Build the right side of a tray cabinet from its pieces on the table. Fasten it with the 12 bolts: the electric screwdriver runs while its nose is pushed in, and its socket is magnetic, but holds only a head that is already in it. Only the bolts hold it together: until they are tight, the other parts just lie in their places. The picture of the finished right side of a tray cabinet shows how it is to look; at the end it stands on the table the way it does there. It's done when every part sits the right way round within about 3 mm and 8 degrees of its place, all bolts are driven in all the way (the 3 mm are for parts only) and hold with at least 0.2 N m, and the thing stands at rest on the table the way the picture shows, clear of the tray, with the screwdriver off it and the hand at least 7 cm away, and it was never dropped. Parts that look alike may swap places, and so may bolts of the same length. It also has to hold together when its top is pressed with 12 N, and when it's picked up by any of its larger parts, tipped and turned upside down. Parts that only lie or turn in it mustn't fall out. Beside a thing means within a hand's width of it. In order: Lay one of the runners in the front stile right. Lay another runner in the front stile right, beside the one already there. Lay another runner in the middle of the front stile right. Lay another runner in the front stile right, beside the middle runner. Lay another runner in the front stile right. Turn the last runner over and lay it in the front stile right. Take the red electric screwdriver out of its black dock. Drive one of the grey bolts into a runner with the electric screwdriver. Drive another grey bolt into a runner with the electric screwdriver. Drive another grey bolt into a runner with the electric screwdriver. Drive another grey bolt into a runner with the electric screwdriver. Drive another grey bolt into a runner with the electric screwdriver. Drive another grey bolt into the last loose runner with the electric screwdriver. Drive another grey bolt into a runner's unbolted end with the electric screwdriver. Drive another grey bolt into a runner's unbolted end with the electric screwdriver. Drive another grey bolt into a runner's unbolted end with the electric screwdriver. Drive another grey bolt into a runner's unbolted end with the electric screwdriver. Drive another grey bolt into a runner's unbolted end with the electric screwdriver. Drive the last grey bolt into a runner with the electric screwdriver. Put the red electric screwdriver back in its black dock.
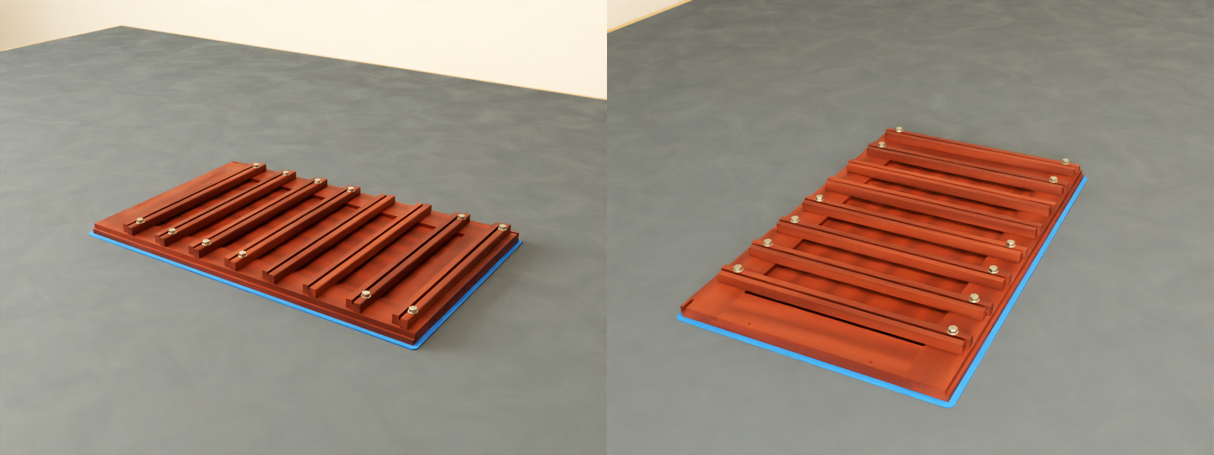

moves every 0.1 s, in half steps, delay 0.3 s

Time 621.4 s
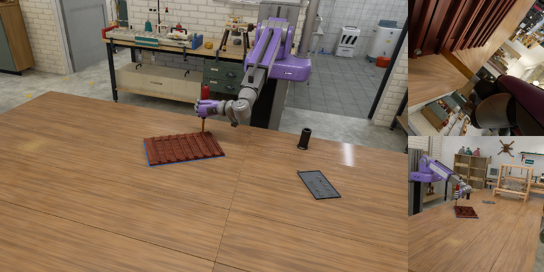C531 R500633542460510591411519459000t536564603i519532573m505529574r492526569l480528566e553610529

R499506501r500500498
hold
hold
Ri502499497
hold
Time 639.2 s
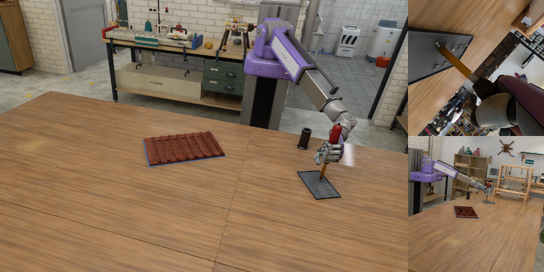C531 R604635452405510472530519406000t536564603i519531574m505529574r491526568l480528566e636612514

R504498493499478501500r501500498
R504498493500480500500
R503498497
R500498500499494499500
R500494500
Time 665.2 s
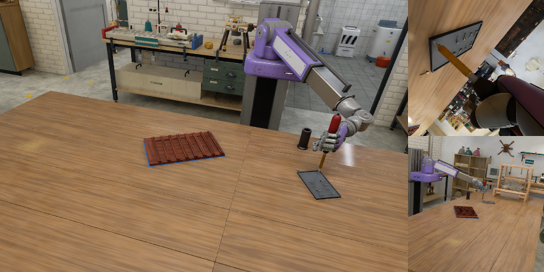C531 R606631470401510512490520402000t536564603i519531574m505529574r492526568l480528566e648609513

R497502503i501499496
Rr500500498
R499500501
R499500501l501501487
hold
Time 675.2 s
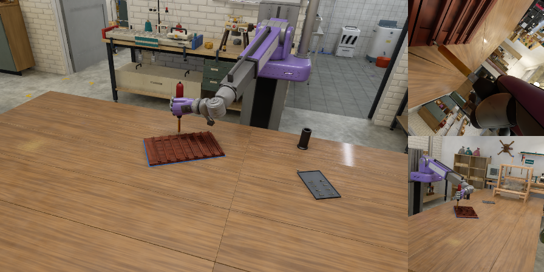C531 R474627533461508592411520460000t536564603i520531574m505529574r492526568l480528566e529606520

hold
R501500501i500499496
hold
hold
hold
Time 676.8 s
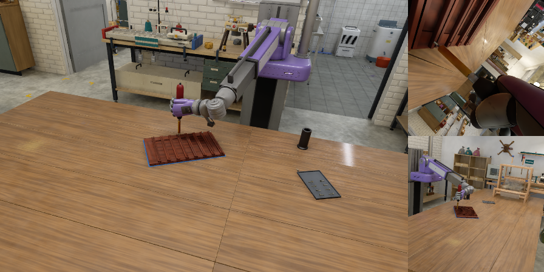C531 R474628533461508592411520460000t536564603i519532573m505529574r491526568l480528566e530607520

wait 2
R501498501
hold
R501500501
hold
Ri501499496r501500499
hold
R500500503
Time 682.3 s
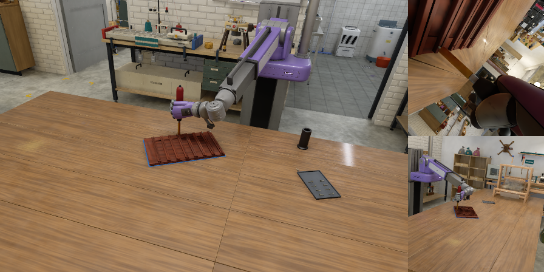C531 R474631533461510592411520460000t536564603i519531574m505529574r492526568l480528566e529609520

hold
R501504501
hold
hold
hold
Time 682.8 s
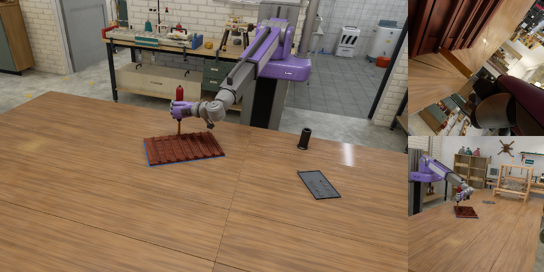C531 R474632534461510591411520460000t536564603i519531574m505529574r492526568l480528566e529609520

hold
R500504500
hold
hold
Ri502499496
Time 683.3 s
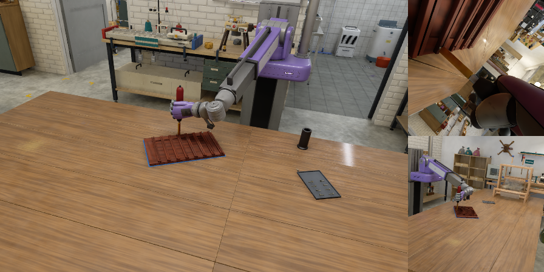C531 R474632534461510591411520460000t536564603i519531574m505529574r492526568l480528566e529610520

hold
hold
hold
hold
R500504500
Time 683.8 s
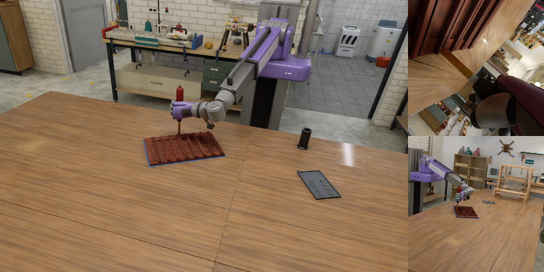C531 R474632534461510591411520460000t536564603i520531574m505529574r492526568l480528566e529610520

Ri501500496
hold
Rl502501487
R500504500r500500498
Ri500499496
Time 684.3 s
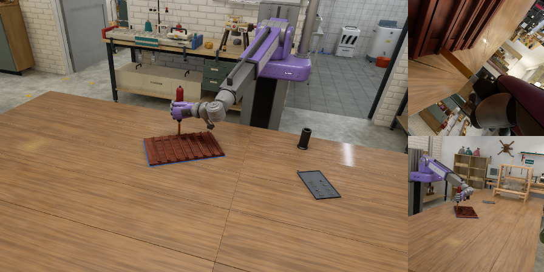C531 R474632534461510591411520460000t536564603i519532574m505529574r492526568l480528566e529610520

hold
hold
hold
hold
hold
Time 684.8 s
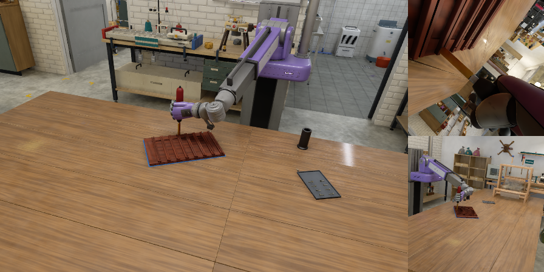C531 R474632534461510591411520460000t536564603i519532573m505529574r491526568l480528566e529610520

hold
hold
hold
hold
R500504500
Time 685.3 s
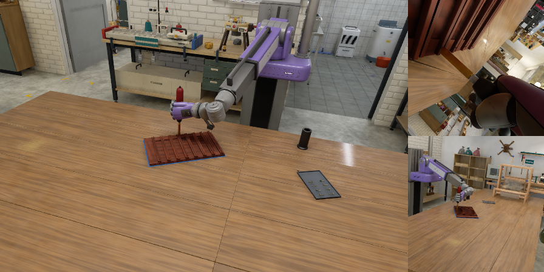C531 R474633534461510591411520460000t536564603i519532573m505529574r491526568l480528566e529610520

hold
Ri501498497
hold
R500504503
Rl502501486
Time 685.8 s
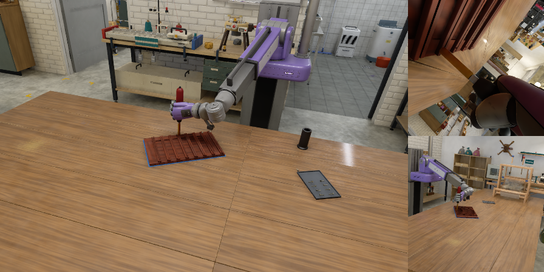C531 R474633534461510591411520460000t536564603i519532573m505529574r491526568l480528566e529610520

Rr501499498
R500502500
R500504500l502501485
Ri501499496
hold
Rr500500498
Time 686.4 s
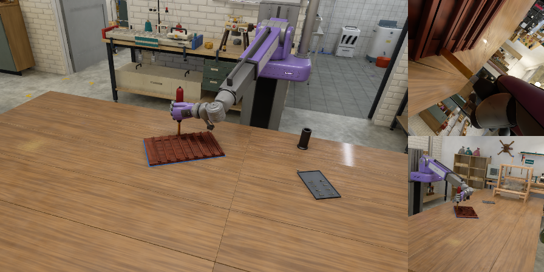C531 R474633534461510591411520460000t536564603i519531574m505529574r492526569l479528567e529611520

Rl503501485
hold
Ri501500496
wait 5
R500500500
R500496500r499501498
R496494501503500497500l502501485
R493496504500500492500
R489498505499500487500
R486502505496498484500
R483502505495498483500r500500498
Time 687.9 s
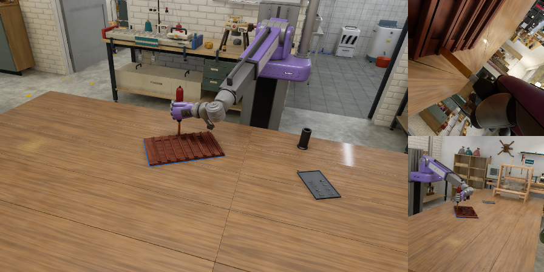C531 R474632534461511591411521460000t536564603i519532573m505529574r491526568l480528566e528609520

R483504505496500482500
R486504505496500482500i502499496
R487506504496500482500l503501485
R487506507493500481500r501500498
R484508507493500481500i501499496
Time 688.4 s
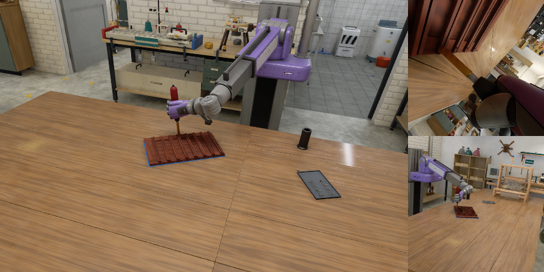C531 R470634535463519591415532459000t536564603i519532573m505529574r491526568l480528566e523604521

R486508505495498480500
R486510503496498482500r500499498
R489510503496500482500l502501485
R490508504496500484500
R494502503497500489500
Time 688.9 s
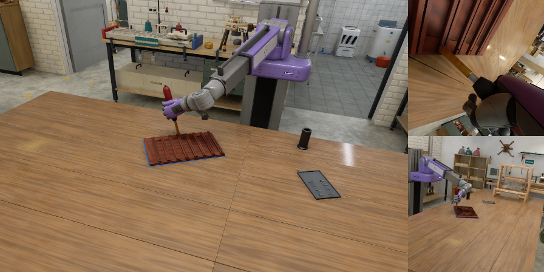C531 R467636536466528590421543457000t536564603i520532574m505529574r492526568l480528566e517600523

R496496501
R497490500i500499496
R497486497
R497486497
hold
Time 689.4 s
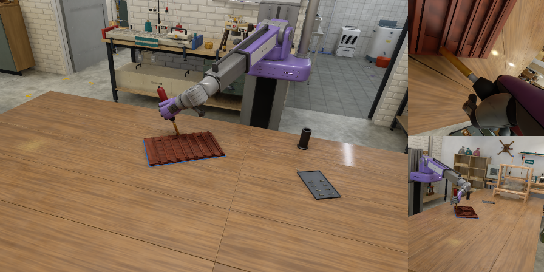C531 R464637536470533589425549456000t536564603i519532574m505529574r492526568l480528566e513598524

hold
Rr499500498
hold
hold
hold
hold
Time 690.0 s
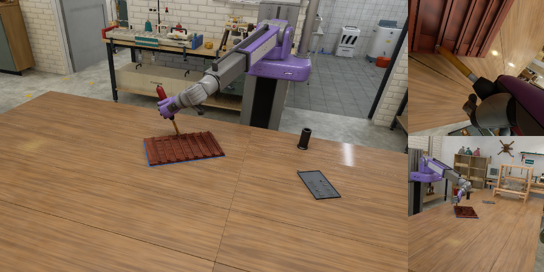C531 R464636536469533589425549456000t536564603i519531574m505529574r492526568l480528566e512597523

hold
hold
hold
Rr500500498
hold
hold
hold
Ri501498497r500501498
hold
hold
hold
hold
Ri501499496
Rr500500498
hold
hold
hold
Ri501500496
Rr500499498
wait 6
R506494494499498501500
R513492482499496501500
R530488460499494504500i501499497
R548482434500490506500
R564480419498486507500r500500499
R568480415498486507500
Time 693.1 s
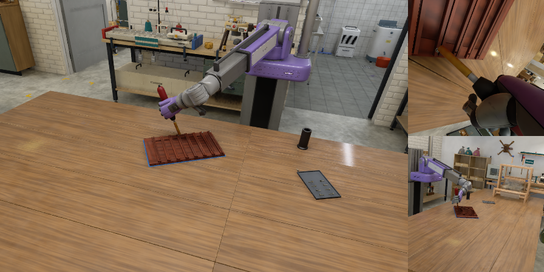C531 R466635532467532589425548454000t536564603i519532573m505529574r492526568l480528566e515596521

R572482416498486507500
R578480417500486508500
R581480419500486508500
R579482421498486507500
R578484428498486507500
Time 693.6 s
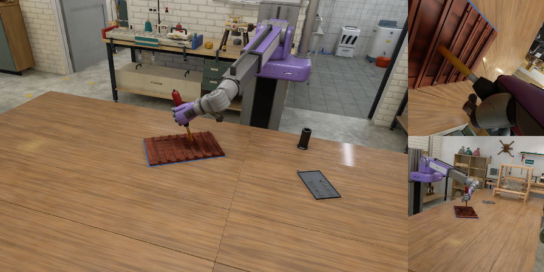C531 R481631513455530584428544446000t536564603i519531574m505529574r492526568l480528566e530595509

R583486434498486507500r500501498
R590486438498488507500
R592484442497488506500
R592486445497488506500
R593490447500488506500
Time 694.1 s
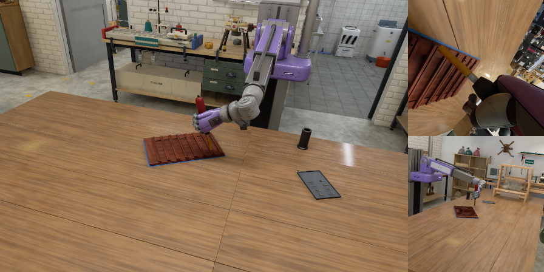C531 R503627492442525578432538437000t536564603i519531574m505529574r492526568l480528566e555595494

R594494445500488506500
R594496445498486507500r500500498
R593496449497488506500
R596496455497488506500
R598494461497488506500
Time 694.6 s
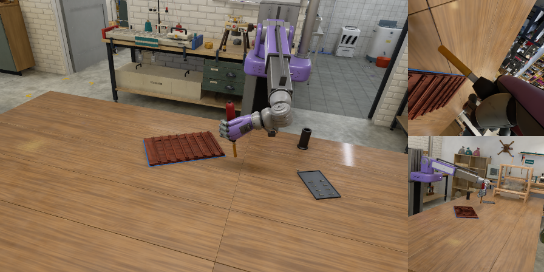C531 R524625478434522572437535431000t536564603i519532574m505529574r492527568l480528566e574595487

R598494466497488506500r499499499
R601494472497488506500
R601496478497488506500i501499496
R602498482497488506500
R604500483497488506500
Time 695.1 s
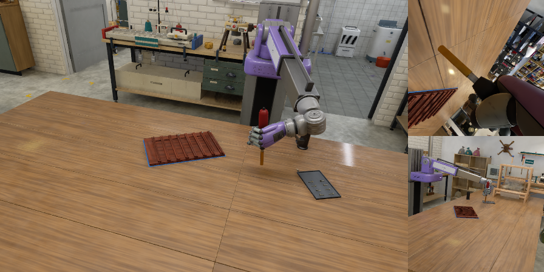C531 R550625466424519563443529423000t536564603i519531574m505529574r491526568l480528566e601598481

R606502486497488506500r500500498
R608506488497488506500
R609508489497488506500
R610508491497488506500
R606506495497488506500
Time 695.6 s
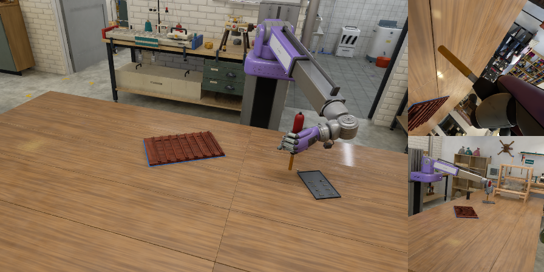C531 R577625461417515553451525417000t536564603i519531574m505529574r491526568l480528566e626601482

R595506497497490506500
R574512501497492503500
R542522501499496501500
R520522500
R507516499499500499500
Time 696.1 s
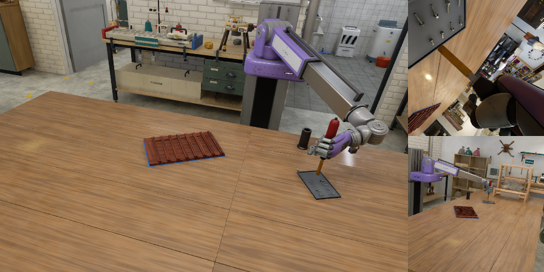C531 R600627459412511545457521412000t536564603i519531574m505529574r491526568l480528566e645606483

R503508500
Rr501500499
hold
hold
hold
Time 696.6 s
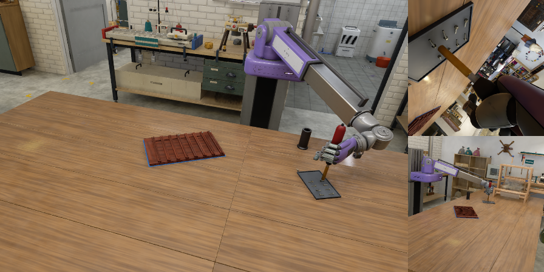C531 R604632459411510544458520411000t536564603i519531574m505529574r491526568l480528566e651611484

hold
Ri500499496r499500498
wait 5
Ri501499497
hold
hold
hold
hold
Rr500501499
hold
hold
hold
hold
Ri502499497r500500498
hold
hold
hold
Rr500499498
hold
Ri501499496
hold
hold
R497498506i500499496r499500499
R493502510499498499500
R491506511499496499500
R494510506
R499508501
hold
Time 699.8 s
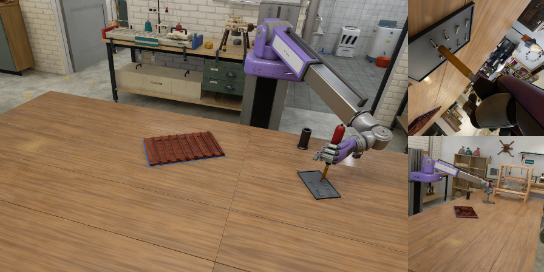C531 R604633459411510543459520411000t536564603i519531573m505529574r491526568l480528566e650611485

R501498499500494497500
R500498494501488499500
R499498493500482500500r500500498
R497498491500480500500
R497498491500478500500
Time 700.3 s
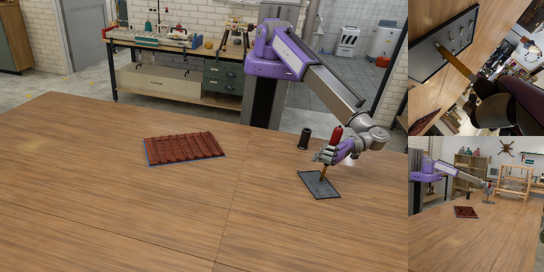C531 R603635459410511542461520410000t536564603i519531573m505529574r491526568l480528566e650612486

R499498490500478500500r501500498
R499498490497478500500
R497498489497478500500i501500497
R497496489500478500500
R499496490500478500500
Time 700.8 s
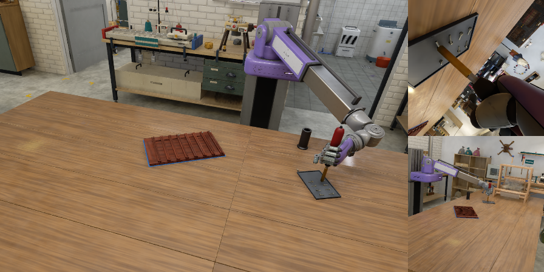C531 R603635456404511524478521405000t536564603i519531573m505529574r492526568l480528566e648612493

R499498493500478500500
R500498494499478499500
R500498494499478499500i501499497r499500499
R502498493500478500500
R500498492500476500500
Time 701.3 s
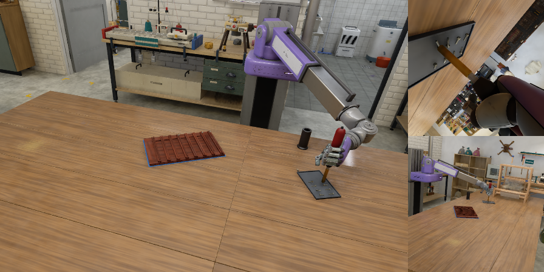C531 R603635452401511508494520402000t536564603i519532573m505529574r492526568l480528566e645612498

R499498490500478500500
R502498490499478499500
R504498490499478499500
R503496492499478499500
R502496493500478500500
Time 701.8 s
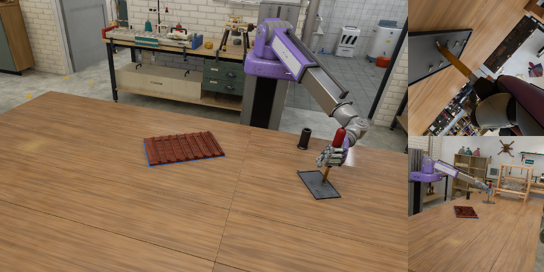C531 R604635449401511487515521403000t536564603i519532574m505529574r491526568l480528566e640611504

R502496493499478501500
R503496492500476500500
R503496492499476499500
R503498494499478499500
R504498496499480499500r500501498
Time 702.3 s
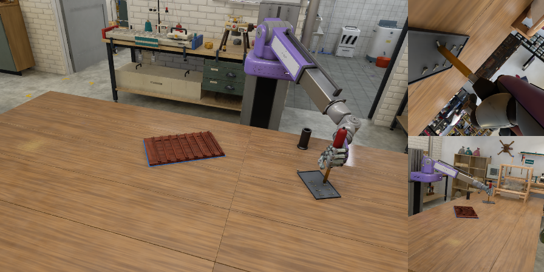C531 R605634446405510469532520408000t536564603i519532574m505529574r491526568l480528566e635611509

R504498496500480500500i501498497
R503500497500484500500
R501498499
R500494500
R501488499
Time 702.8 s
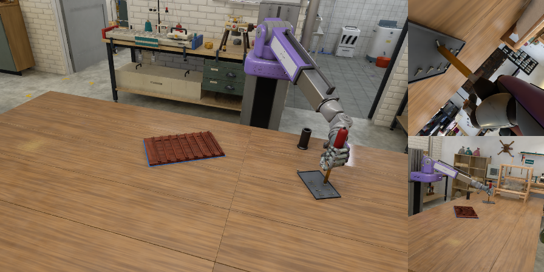C531 R607634443412510453548520415000t536564603i519531574m505529574r491527568l480528566e630611513

R507486499r501500499
R514486500
R514490503501500499500i501499496r500499499
hold
hold
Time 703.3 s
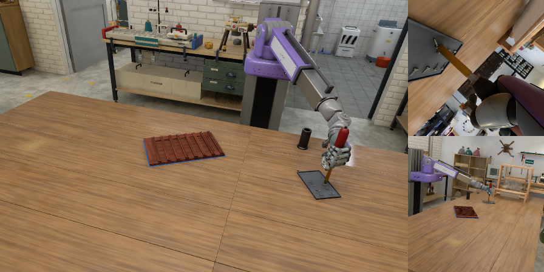C531 R608633442413510451550520416000t536564603i519531574m505529574r492527568l480528566e631610512

hold
hold
hold
Ri501500496r500500498
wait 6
Ri501499497
hold
hold
hold
hold
Rr499500498
hold
hold
hold
Rr500500499
hold
hold
hold
Ri501498497
hold
hold
hold
hold
R497496506501508499500i501499496
R491494511501520499500
R488494514501530499500
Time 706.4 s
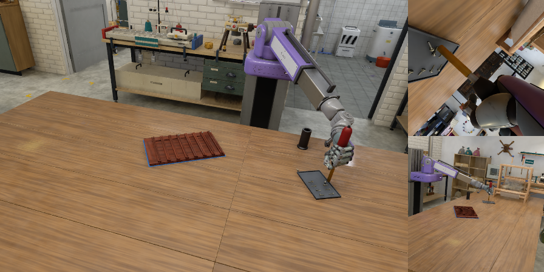C531 R610632442413510451550520416000t536564603i519531574m505529574r491526568l480528566e632610513

R486496517500536500500
R486498517500540500500
R487498518501542499500
R490500515500536497500
R494504511501526499500
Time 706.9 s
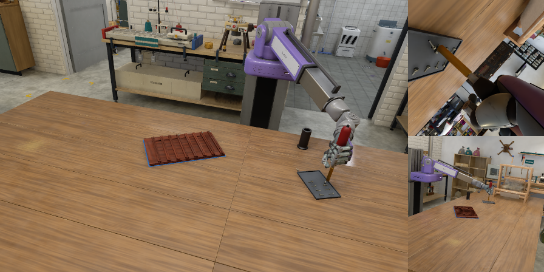C531 R607632446405510470532521407000t536564603i519531574m505529574r491526568l480528566e638610508

R496508507500516500500i501500496
R500508503
R500506500
R500500500500498497500
R500498500500492497500
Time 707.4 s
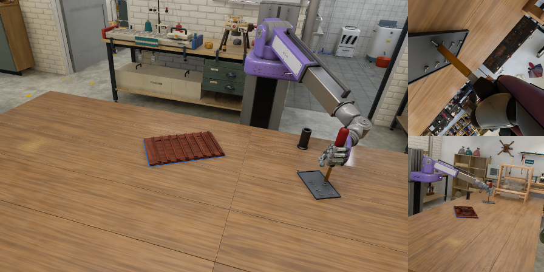C531 R605634449401510492510521403000t536564603i519531573m505529574r491526568l480528566e643611502

R501500496499484499500
R502498493500480500500
R503498492500478500500r501500499
R503498492500476500500i500499497
R504500493499476499500
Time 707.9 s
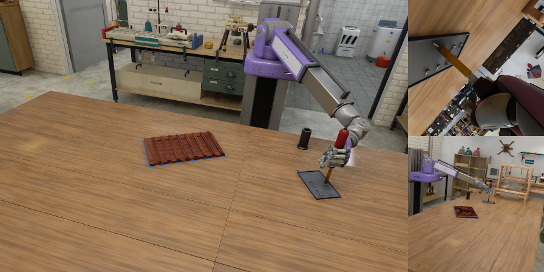C531 R606635448402511485516520403000t536564603i519532573m505529574r491526568l480528566e641612504

R504500493499478499500
R504498493500478500500
R506498494500476500500r500500498
R504498496500476500500r499500498
R504498501500480500500
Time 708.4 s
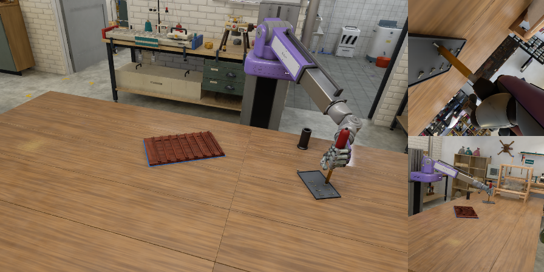C531 R607635445406511467534520408000t536564603i519532573m505529574r492526568l480528566e636611509

R501498507500484500500
R502498520499490499500
R501498530i501499497
R502498534500498500500
R501498533
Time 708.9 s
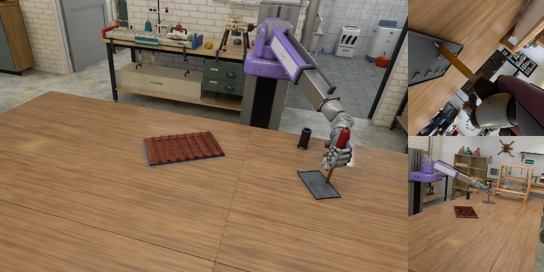C531 R609635444412511453548521415000t536564603i519532573m505529574r491526568l480528566e632611513

R498496527
R497496520
R497498514
R498498513
R497498514
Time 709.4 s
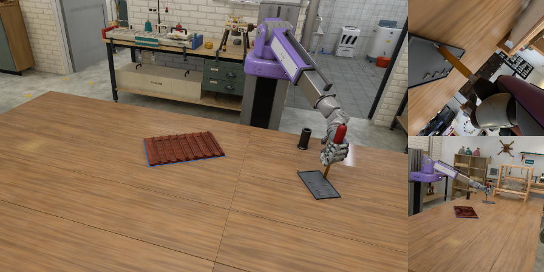C531 R609635451414511451550520416000t536564603i519532574m505529574r491526568l480528566e631611521

R497498514
R497498517i502499496
R497498517
R497500517
R495500515
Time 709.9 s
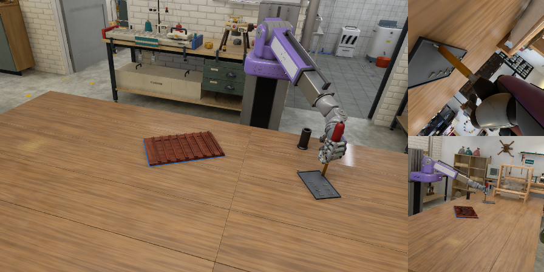C531 R609635454413511451550520416000t536564603i519532574m505529574r491526568l480528566e631611523

R496498513r501500499
R497498508
R499494504i501499496
R501490501
R503484500
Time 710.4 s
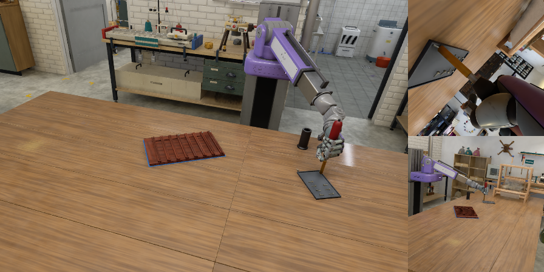C531 R608635457413511451550520416000t536564603i520532574m505529574r492526568l480528566e630610527

R508482500r499500499
R507486502
R504492501i500499496
hold
hold
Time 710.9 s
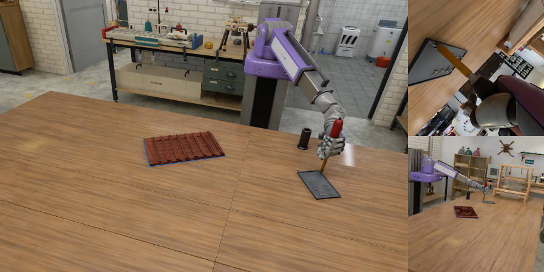C531 R609632457413510451550521416000t536564603i519531574m505529574r492526569l480528566e631608527

Rr500500498
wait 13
Ri501498497
hold
hold
hold
hold
Ri501499496
hold
hold
hold
hold
Ri501500497
hold
hold
R497496511
R494496523
R494502523
R494508514
R497510506
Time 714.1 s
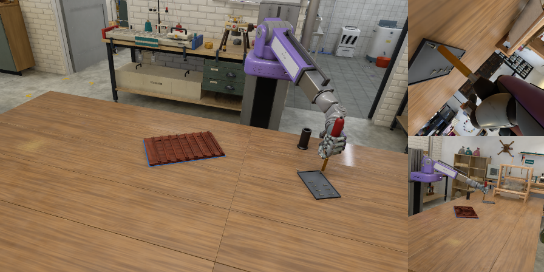C531 R609632459413510451550521416000t536564603i519532574m505529574r492526568l480528566e631608528

R497508503
R499506501
R500502500
R499500496
R497498491
